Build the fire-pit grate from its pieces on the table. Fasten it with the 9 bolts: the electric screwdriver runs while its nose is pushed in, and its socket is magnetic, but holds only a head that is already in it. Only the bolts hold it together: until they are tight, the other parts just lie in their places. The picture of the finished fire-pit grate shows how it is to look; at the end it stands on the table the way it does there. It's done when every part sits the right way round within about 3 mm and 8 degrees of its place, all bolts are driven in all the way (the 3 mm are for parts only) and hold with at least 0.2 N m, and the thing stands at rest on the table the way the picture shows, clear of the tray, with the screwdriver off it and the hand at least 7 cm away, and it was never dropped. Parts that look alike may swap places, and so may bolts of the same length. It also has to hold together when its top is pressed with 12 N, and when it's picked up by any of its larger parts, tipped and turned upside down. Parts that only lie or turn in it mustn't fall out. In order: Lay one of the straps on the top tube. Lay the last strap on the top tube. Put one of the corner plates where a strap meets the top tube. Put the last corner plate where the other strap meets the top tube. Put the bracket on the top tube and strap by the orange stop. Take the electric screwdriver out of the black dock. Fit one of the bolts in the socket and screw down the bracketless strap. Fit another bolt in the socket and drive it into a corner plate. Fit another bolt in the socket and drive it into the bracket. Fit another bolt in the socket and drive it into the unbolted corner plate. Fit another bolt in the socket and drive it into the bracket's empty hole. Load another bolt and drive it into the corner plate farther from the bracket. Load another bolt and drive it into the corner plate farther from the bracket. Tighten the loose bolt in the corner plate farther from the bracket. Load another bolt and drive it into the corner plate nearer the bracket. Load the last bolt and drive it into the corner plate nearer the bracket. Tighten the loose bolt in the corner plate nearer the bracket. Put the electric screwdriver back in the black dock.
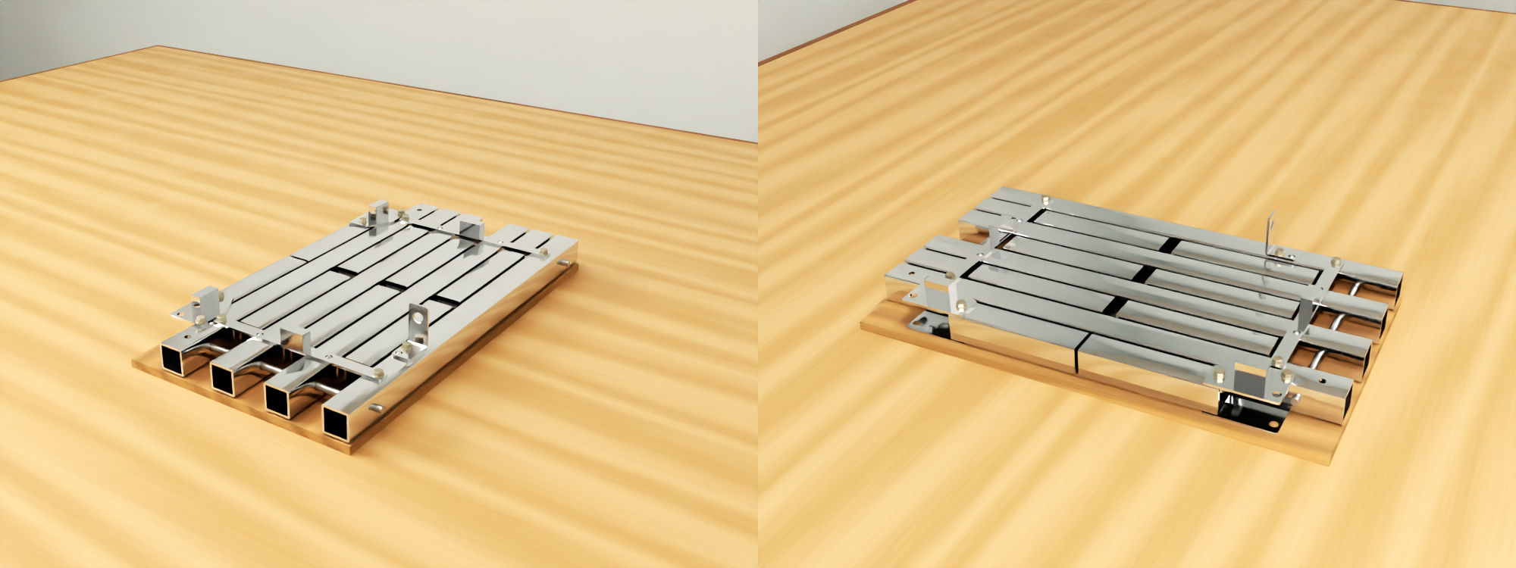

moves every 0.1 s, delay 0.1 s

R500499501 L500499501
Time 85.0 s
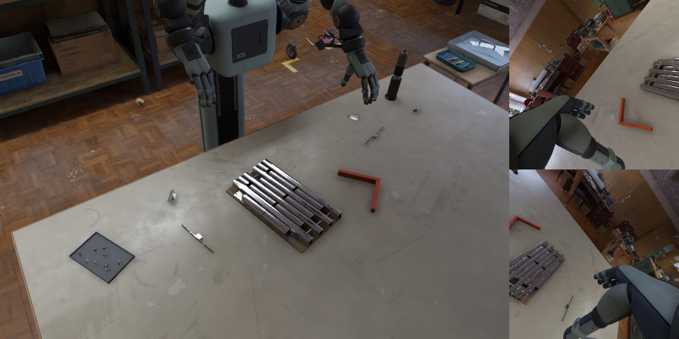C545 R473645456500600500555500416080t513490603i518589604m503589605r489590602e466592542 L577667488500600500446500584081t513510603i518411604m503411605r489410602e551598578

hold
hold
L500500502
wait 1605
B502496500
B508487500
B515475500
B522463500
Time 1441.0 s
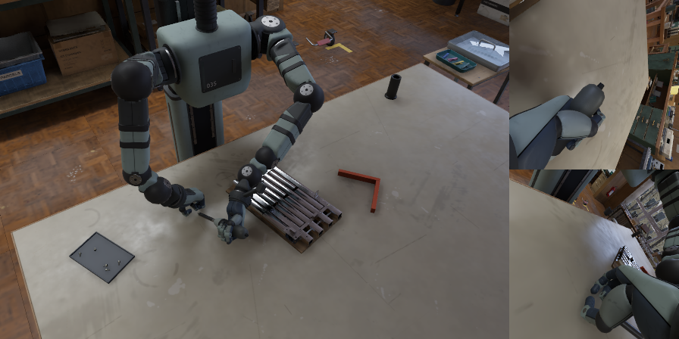C545 R461739437505600496567500574001t515529590i515549592m506536561r491534554e437628442 L483721401438479424479411541000t531445585i516472562m505473561r492476558e546678497

hold
Lr498489485
Lm501490486
hold
hold
Lr499489485
Ri500500501
hold
hold
hold
Lr500489485
hold
hold
hold
Lm500490487
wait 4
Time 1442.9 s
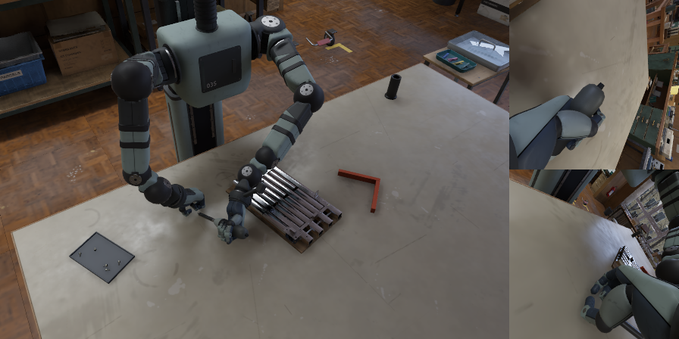C545 R460739437505600496567500574001t515529590i515550591m506536561r491534554e437628442 L483721401438479424479411541000t531445585i516472562m504473561r493476558e546678497

hold
Lm499490486
hold
Lr499489485
Ri500501500 Lt498494496
hold
hold
Lm500490486
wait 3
Ri499500501 Lm501490486
hold
hold
Ri500501501
hold
hold
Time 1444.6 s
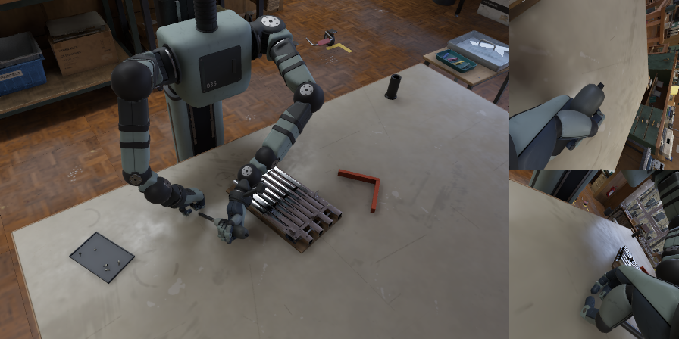C545 R461739437505600496567500574001t515529590i515549592m506536561r491534554e437628442 L483721401438479424479411541000t531445585i516472562m505473561r493476558e546678497

hold
Lr498489485
hold
Lm500490486
hold
hold
Lr499489485
hold
hold
hold
Lt497493497r500489485
hold
Lm499490486
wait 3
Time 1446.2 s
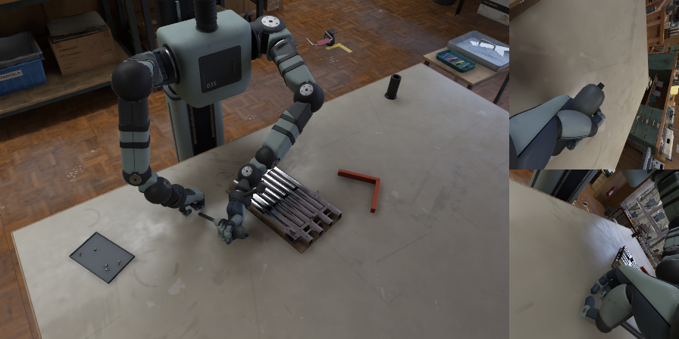C545 R461739437505600496567500574001t515529590i515549592m506536561r491534554e437628442 L483721401438479424479411541000t531446586i516472562m504473561r493476558e546678497

hold
hold
Lm500490486
Ri499501500 Lt498493495
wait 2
Lt497493495r499489485
Lm501490487
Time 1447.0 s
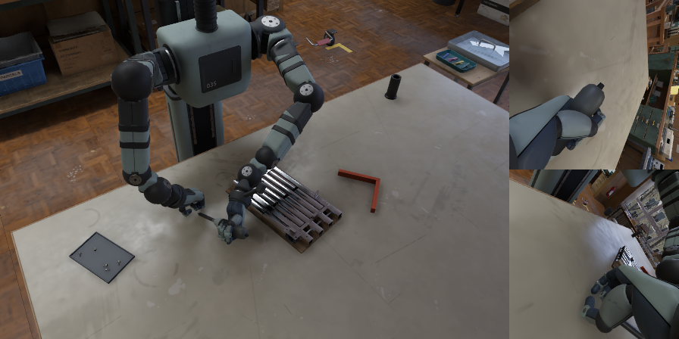C545 R460739437505600496567500574001t515529590i515550591m506536561r491534554e437628442 L483721401438479424479411541000t531445585i516472562m505473561r493476558e546678497

Ri500500501
hold
hold
Li501491482
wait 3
Lm500490486
hold
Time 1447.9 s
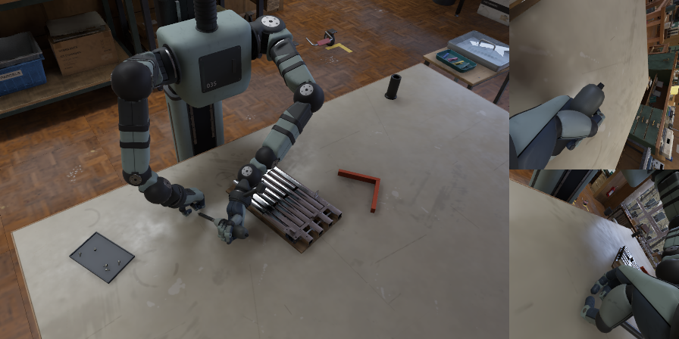C545 R461739437505600496567500574001t515529590i515549592m506536561r491534554e437628442 L483721401438479424479411541000t531445586i516472562m505473561r493476558e546678497

Lt498494497
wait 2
R498495500 L503494499500500499500
R495485498500501500500 L509487493499500498500r498489485
R486480493500502500500 L519478491495500495500i502491483
R472482486500504500500m499500501r500500501 L529471496489501489500
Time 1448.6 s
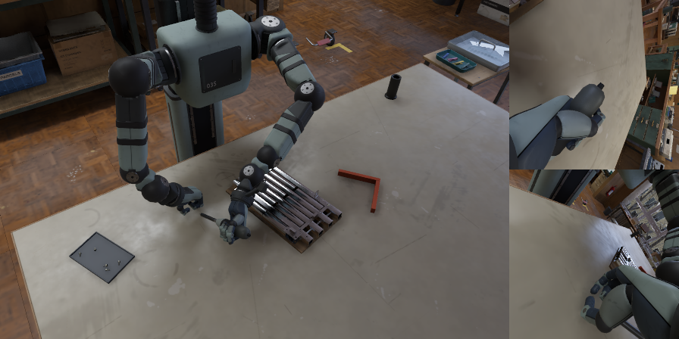C545 R458734436505600496568500573001t515529590i515550592m506536561r491534554e435625443 L487716398438479425476414544000t531445586i516472562m505473561r492476558e547675497

R460487479501506500500t500498500i500502499 L534468501484501483500
R454491475501508501500 L534470505481501480500
R451494474501509501500t500498500 L532473507480500479500m499490486r499489485
R451495474502510501500 L532475508480498478500
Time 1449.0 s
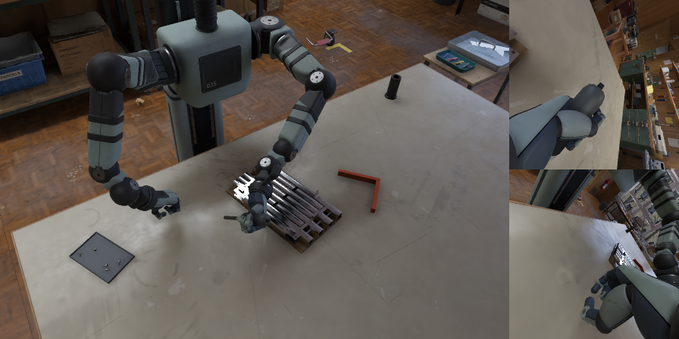C545 R437730424504600497577499564003t515528590i515551591m505536562r491534555e421625443 L502703400430478431453441566000t531445586i516472562m504473561r492476558e555667500

R452495475502510501500 L531475508481496477500e512491507
R452494476501510502500e461514502 L529475508481495477500r500489485
R453495477501509502500 L530476509482495477500e508490505
R455497478501509501500e463522506 L532477509484494478500m500490486
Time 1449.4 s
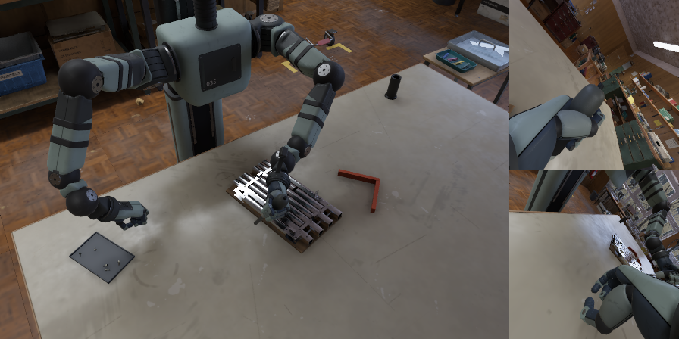C545 R419729414502600499584499554003t515527590i515551591m505536562r491534555e405630443 L513696402429484432436474573000t531445586i516472562m504473561r493476558e560663504

R458495477500508501500 L532473509485493480500e506485505
R462498481501506501500e470526506 L531482511489493483500
R468497482500504501500 L527483509491494487500m501490486e505492505
R474503488500503501500e482526503 L520501507494496491500
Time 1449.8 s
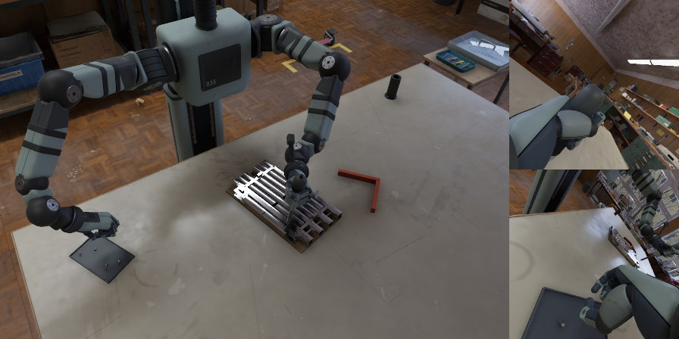C545 R402728404501600500589499545004t515527590i515551591m505536562r491534555e392639445 L527687406433489427426506567000t531445586i516472562m505473561r493476558e564658507

R482503491500502501500 L512505504496498495500e498508498
R491510497 L506515503
R497507499499501500500 L501506502
hold
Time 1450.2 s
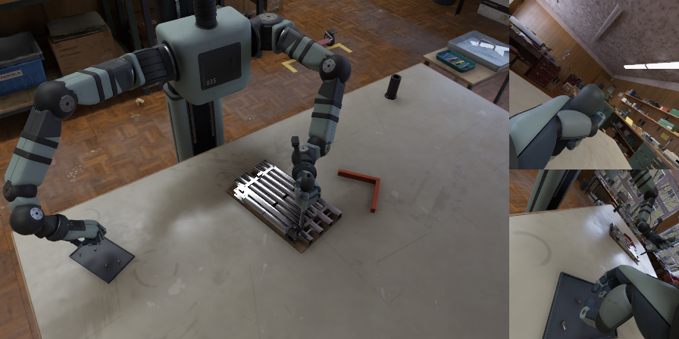C545 R398731402500600501590500544004t515527590i515551591m505536562r491534555e388645445 L529691406433490426426509566000t531445586i516472562m505473561r493476558e563661506

L500499502
Lt497494495
L501499502500500499500
R501499502
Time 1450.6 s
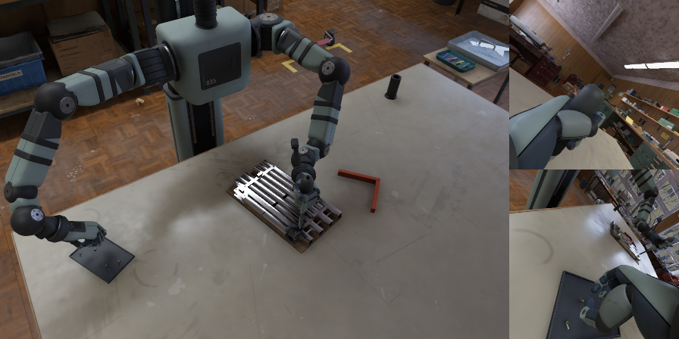C545 R398731402500600500590500543004t515527590i515551591m505536562r491534555e388645445 L529692406433489426426510566000t531445585i516472562m505473561r493476558e563662506

L500498501
Lt498494497
hold
Lm500490487
hold
hold
Lt497494497
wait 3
Lr499489485
hold
Lt498494496
Lm499490486
hold
hold
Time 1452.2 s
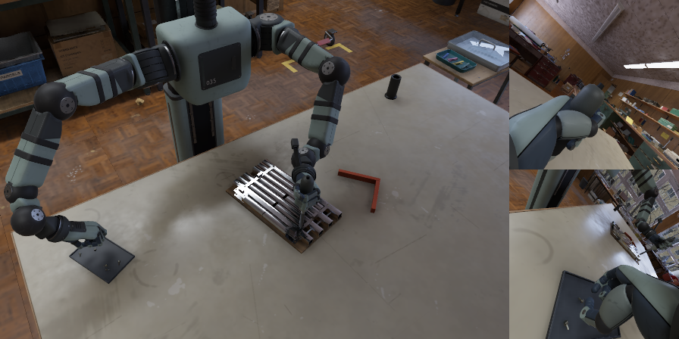C545 R398732402500600500590500543004t515527590i515551591m505536562r491534555e389645445 L529691406433489426426510566000t531445585i516472562m504473561r493476558e563662506

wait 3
Lm500490486
hold
hold
Lm501490487
hold
hold
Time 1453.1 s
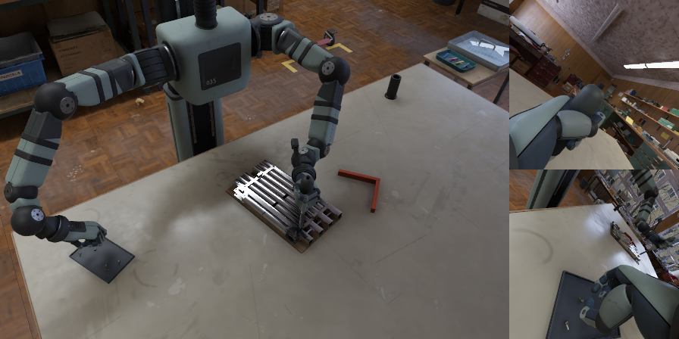C545 R398732402500600500590500543004t515527590i515551591m505536562r491534555e389645445 L529691406433489426426510566000t531445585i516472562m505473561r493476558e563662506

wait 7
Lt497493496
hold
hold
Li502491483
Lm500490486
hold
hold
hold
hold
hold
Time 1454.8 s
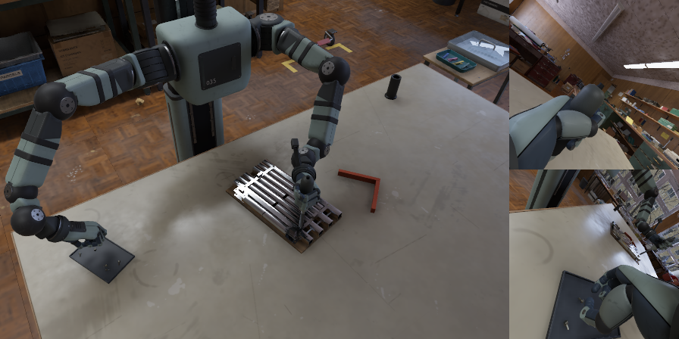C545 R398732402500600500590500543004t515527590i515551591m505536562r491534555e389645445 L529691406433489426426510566000t531445586i516472562m505473561r493476558e563662506

hold
Lt498493496
hold
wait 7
L500500502
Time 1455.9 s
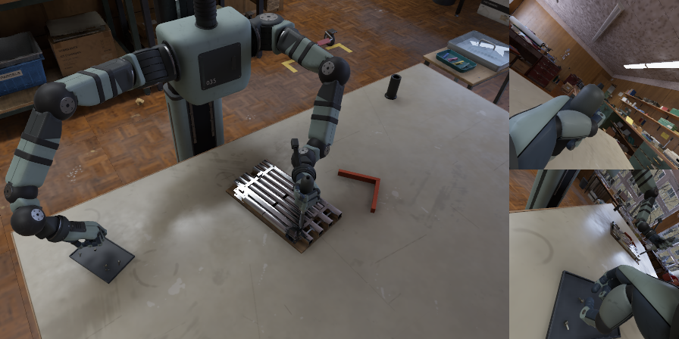C545 R398732402500600500590500543004t515527590i515551591m505536562r491534555e389645445 L529691406433489426426510566000t531445586i516472562m505473561r493476558e563662506

L499502503m499490487
L499504503
L500503503
L500502502
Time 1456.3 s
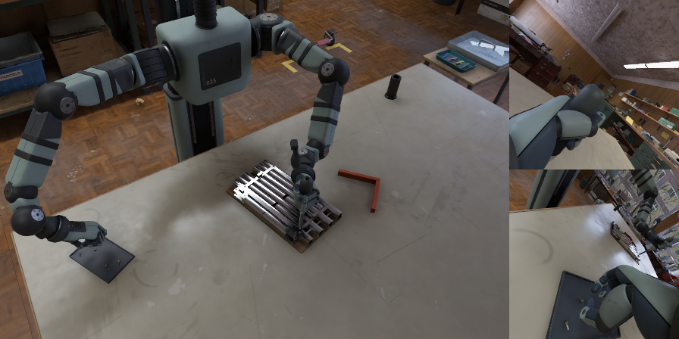C545 R398732402500600500590500543004t515527590i515551591m505536562r491534555e389645445 L529693407433489426426510566000t531445586i516472562m504473561r493476558e563663506

hold
L499500501
L500500501m500490486
L501500501
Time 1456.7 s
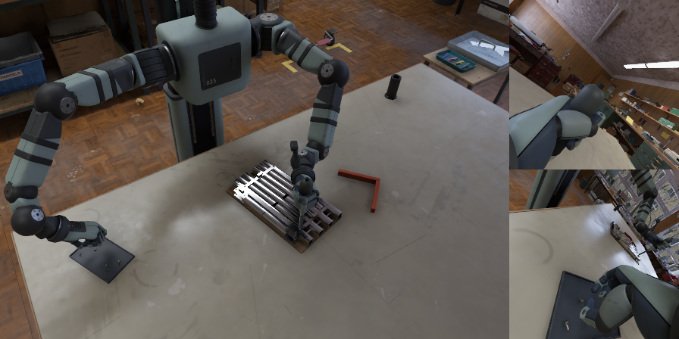C545 R398732402500600500590500543004t515527590i515551591m505536562r491534555e389645445 L529694407433490426426510566000t531445586i516472562m504473561r493476558e563664506

L501499502
L500499503m501490486
hold
L500499503
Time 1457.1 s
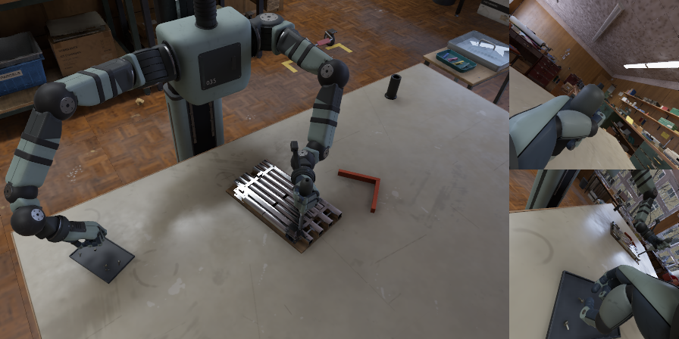C545 R398732402500600500590500543004t515527590i515551591m505536562r491534555e389645445 L529694407433489426426510566000t531445586i516472562m505473561r493476558e563664506

L499499503
L498498503
L498498502
L498498501
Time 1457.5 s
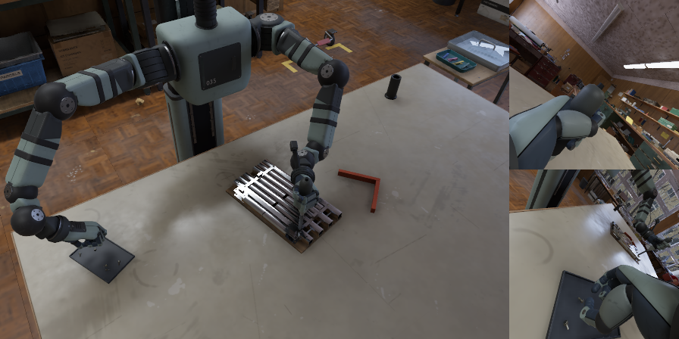C545 R398732402500600500590500543004t515527590i515551591m505536562r491534555e389645445 L529694407433489427426510566000t531445586i516472562m505473561r493476558e563664506

L499499500
Lt497493495
L501499500
L501498501
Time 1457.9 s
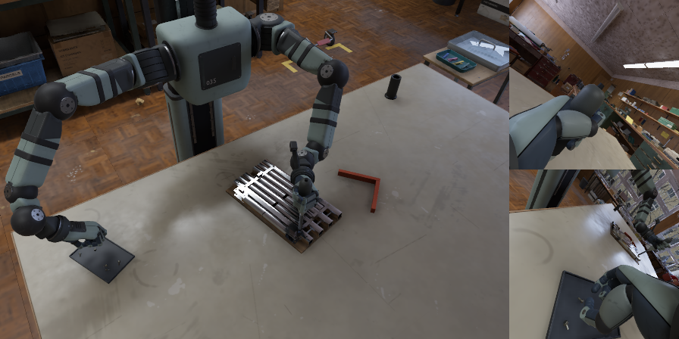C545 R398731402500600500590500543004t515527590i515551591m505536562r491534555e389645445 L529694406433490427426510566000t531445585i516472562m505473561r493476557e563664506

L502498502
L502498503
L501499503
L500499503m500490487
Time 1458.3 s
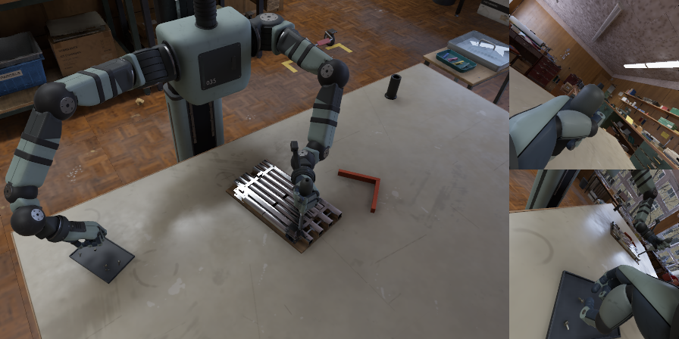C545 R398732403500600500590500543004t515527590i515551591m505536562r491534555e389645445 L529694407433489427426510566000t531445585i516472562m505473561r493476558e563664506

L499499502
hold
hold
L500499502t498494497
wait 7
Lm499490486
hold
hold
hold
hold
Lm500490486
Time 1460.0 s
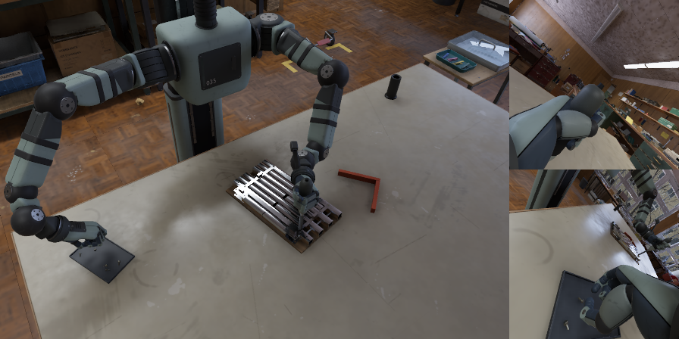C545 R398732402500600500590500543004t515527590i515551591m505536562r491534555e389645445 L529694407433489427426510566000t531445585i516472562m505473561r493476558e563664506

hold
hold
Lm501490486
hold
hold
Lt497493495
hold
hold
hold
hold
hold
Lt497494497
hold
hold
hold
hold
Lt498494496
Lm500490486
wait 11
Lm499490487
hold
hold
hold
hold
Lm500490486
hold
hold
Lm501490486
hold
hold
hold
hold
Lt497494497
hold
hold
hold
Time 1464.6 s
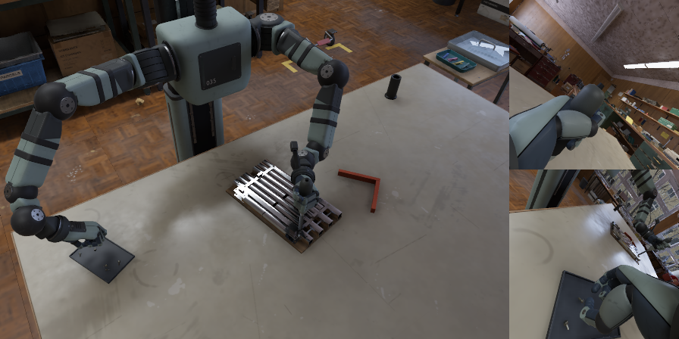C545 R398732402500600500590500543004t515527590i515551591m505536562r491534555e389645445 L529694407433489427426510566000t531445586i516472562m505473561r493476558e563664506

hold
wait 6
Li501491483m500490487
hold
Lt498494496
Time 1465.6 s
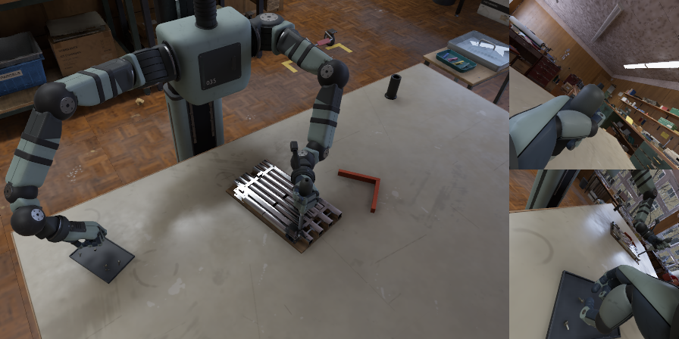C545 R398732402500600500590500543004t515527590i515551591m505536562r491534555e389645445 L529694407433489427426510566000t531445586i516472562m505473561r493476558e563664506

hold
hold
hold
Li502491483
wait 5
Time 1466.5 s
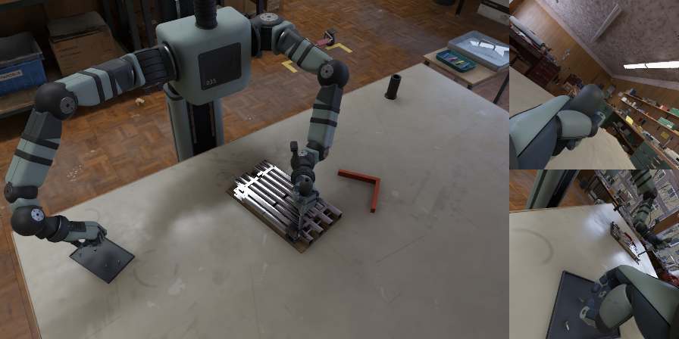C545 R398732402500600500590500543004t515527590i515551591m505536562r491534555e389645445 L529694407433489427426510566000t531445586i516472562m505473561r493476558e563664506

Lm500490486
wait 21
Li502491483
Lt497493496
hold
hold
hold
hold
hold
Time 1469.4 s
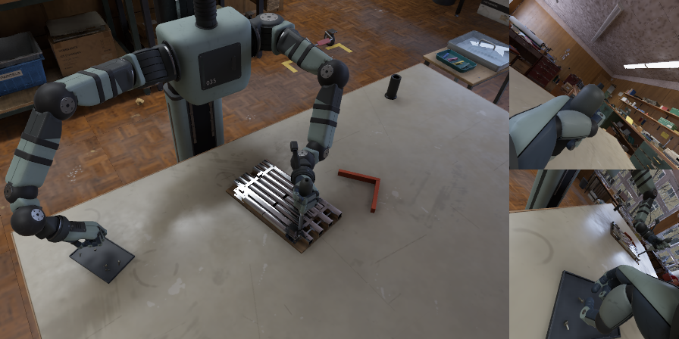C545 R398732402500600500590500543004t515527590i515551591m505536562r491534555e389645445 L529694407433489427426510566000t531445586i516472562m505473561r493476558e563664506

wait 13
Lt498494496
hold
hold
hold
hold
hold
hold
hold
hold
hold
L500501501
L500503501
L499504502
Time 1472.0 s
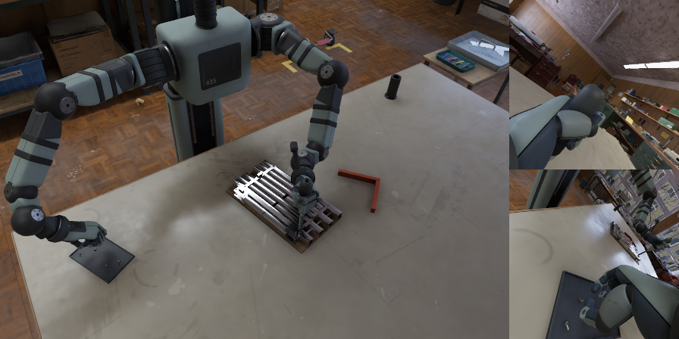C545 R398731403500600500590500543004t515527590i515551591m505536562r491534555e389645445 L529695407433489427426510566000t531445585i516472562m505473561r493476558e562664506

L499505502
hold
L500505502
hold
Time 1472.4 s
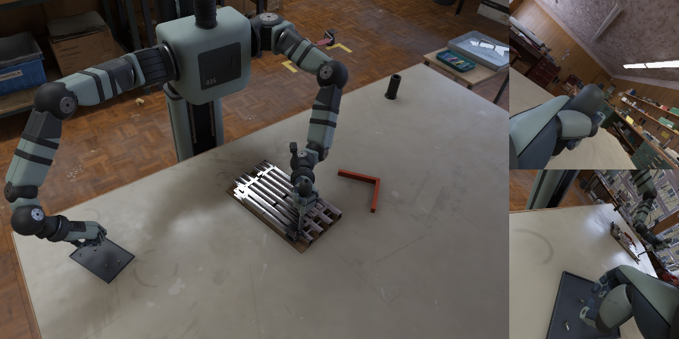C545 R398731403500600500590500543004t515527590i515551591m505536562r491534555e389645445 L529695407433490427426511566000t531445585i516472562m505473561r493476558e562665506

hold
L500505502
hold
L500505502
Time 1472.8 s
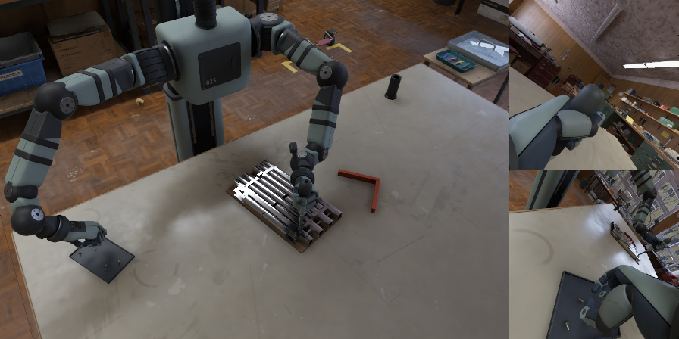C545 R398731403500600500590500543004t515527590i515551591m505536562r491534555e389645445 L529696407433490427426511566000t531445585i516472562m505473561r493476558e562665505

hold
L500505502
hold
L500505502
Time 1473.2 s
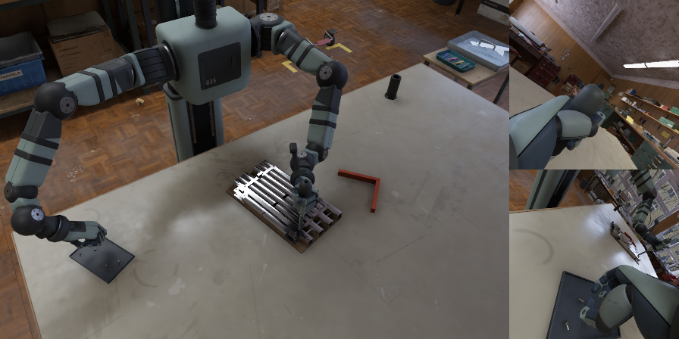C545 R398731403500600500590500543004t515527590i515551591m505536562r491534555e389645445 L529696407433490426426511566000t531445585i516472562m505473561r493476558e562665505

hold
L501505502
hold
L500506503
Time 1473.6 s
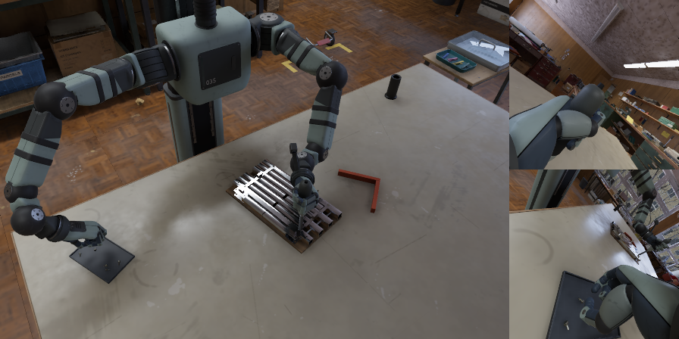C545 R398731403500600500590500543004t515527590i515551591m505536562r491534555e389645445 L529696407433490426426511566000t531445585i516472562m505473561r493476558e562665505

hold
L500505502
Lt497493496
L500505502
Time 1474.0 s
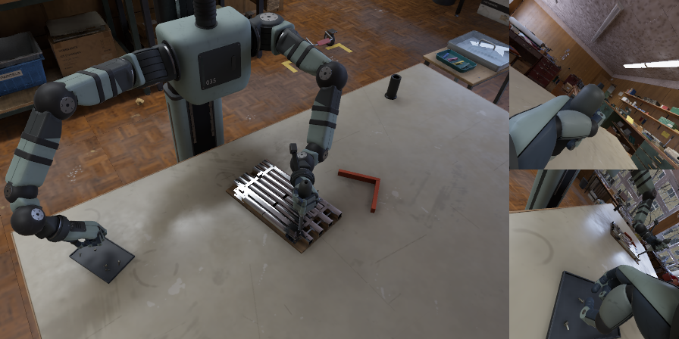C545 R398731403500600500590500543004t515527590i515551591m505536562r491534555e389645445 L529696407433490426426511566000t531445585i516472562m505473561r493476558e562665505

hold
hold
L501506502
hold
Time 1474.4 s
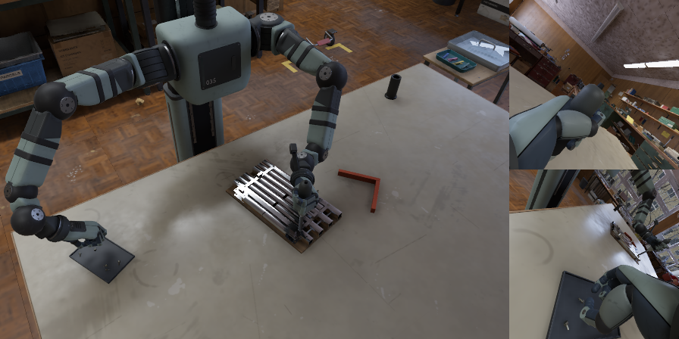C545 R398731403500600500590500543004t515527590i515551591m505536562r491534555e389645445 L529696407433490426426511566000t531445586i516472562m505473561r493476558e562666505

L500505502
hold
hold
L500505503
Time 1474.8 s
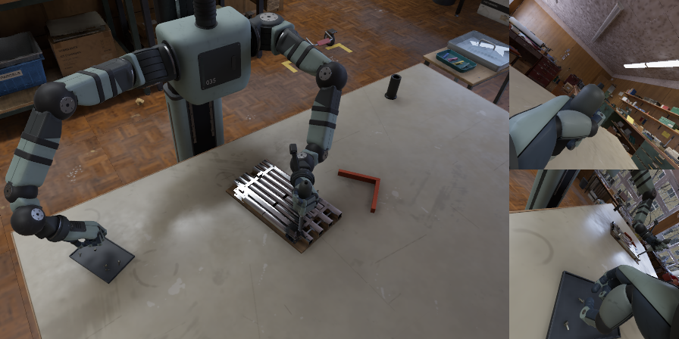C545 R398731403500600500590500543004t515527590i515551591m505536562r491534555e389645445 L529696407433490426426511566000t531445586i516472562m505473561r493476558e562666505

hold
hold
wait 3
Le492500494
hold
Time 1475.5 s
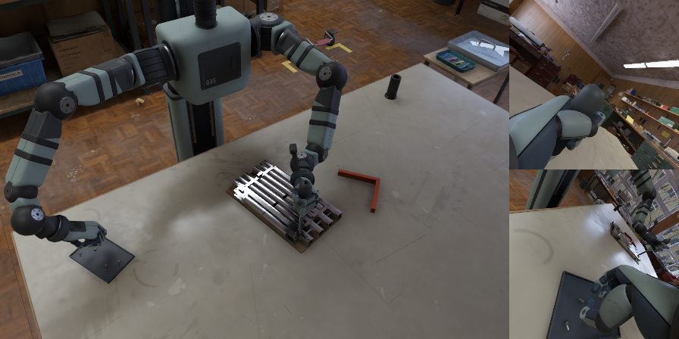C545 R398731403500600500590500543004t515527590i515551591m505536562r491534555e389644445 L529696407433490426426511566000t531445586i516472562m505473561r493476558e561665505

L500505502
hold
Lt498493496
hold
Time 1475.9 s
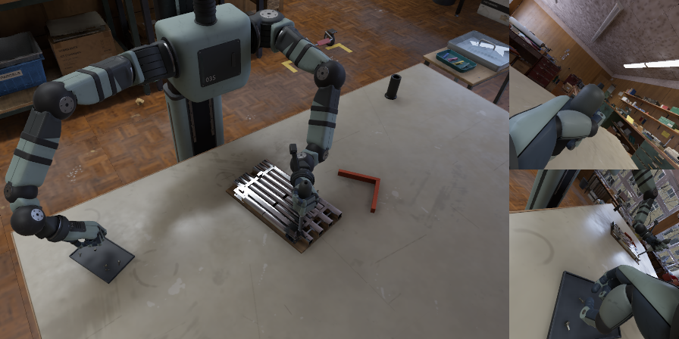C545 R398731403500600500590500543004t515527590i515551591m505536562r491534555e389644444 L529697407433490426426511566000t531445586i516472562m505473561r493476558e560664504

hold
L500503502
L500501502
L500500502
L500500503
L500500502
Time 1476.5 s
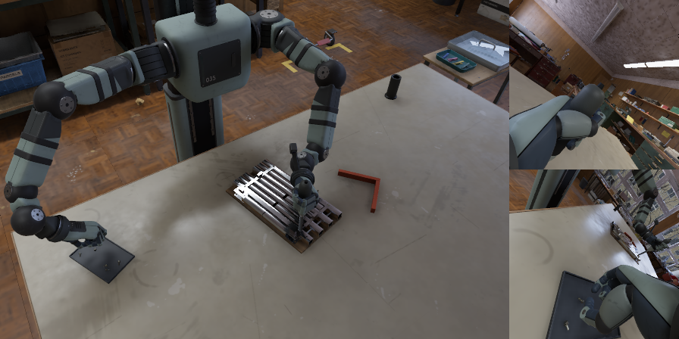C545 R398731403500600500590500543004t515527590i515551591m505536562r491534555e389644444 L529696407433490426426511566000t531445586i516472562m505473561r493476558e561663504

L500500502
L500499502
L500498502
L500496502
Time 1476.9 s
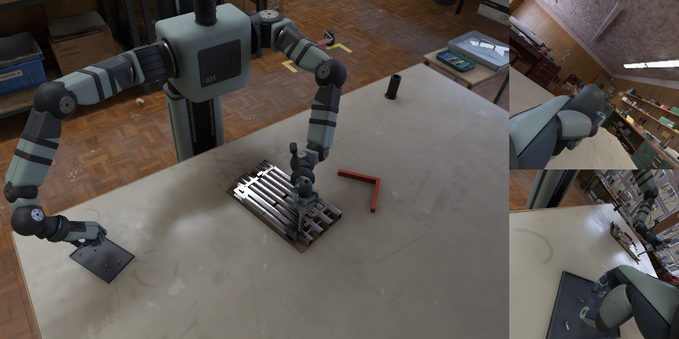C545 R398731402500600500590500543004t515527590i515551591m505536562r491534555e389644444 L529695407433490426426510566000t531445586i516472562m505473561r493476558e561663504

L500494502
L500492502
L499490502
hold
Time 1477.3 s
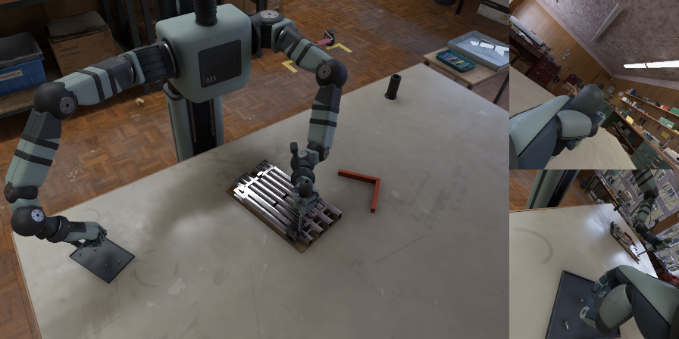C545 R398731402500600500590500543004t515527590i515551591m505536562r491534555e389644445 L529694407433489427426510566000t531445586i516472562m505473561r493476558e561662505

Lt497493495
Li501491482
hold
hold
